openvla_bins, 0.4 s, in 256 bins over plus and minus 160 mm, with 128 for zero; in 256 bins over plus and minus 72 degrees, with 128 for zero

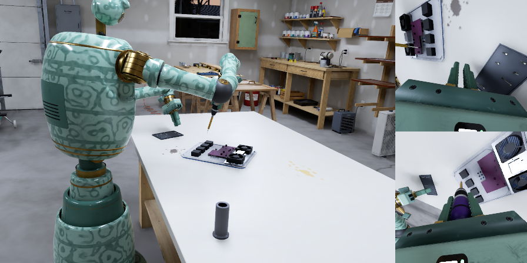R 90 -129 1596, -26 84 48, 66 52 -54, 32. L -109 -43 1789, 31 93 -20, -67 36 65, 12. Base. Camera 557, 4 -96 -28

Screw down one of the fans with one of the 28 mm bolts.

167 139 110 117 131 118 0 110 132 147 157 186 132 27 128 128 128
